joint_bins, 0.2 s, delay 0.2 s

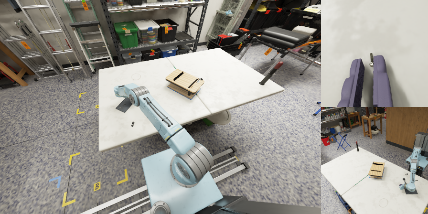R joints -17 79 11 46 -93 118 -80, 672 94 14, -17 -80 -58, -98 21 0, 13. Torso joints 488. Base. Camera 11 159 709, 59 -21 -78, -34 -94 0

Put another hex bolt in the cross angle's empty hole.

128 128 128 128 128 128 128 29 128 128 128 128
